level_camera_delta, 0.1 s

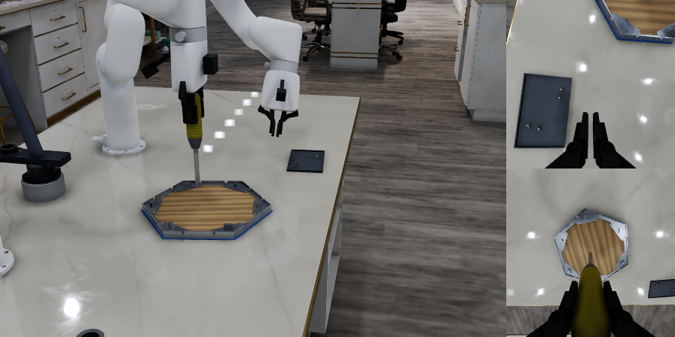R -134 373 1199, 1 100 1, 23 -1 97, 34. L 54 522 1503, -14 93 -35, -99 -13 6, 6. Camera 620, -1 39 92, 100 2 0

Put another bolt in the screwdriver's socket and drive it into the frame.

R491510450500500500466 L551495511534492496502
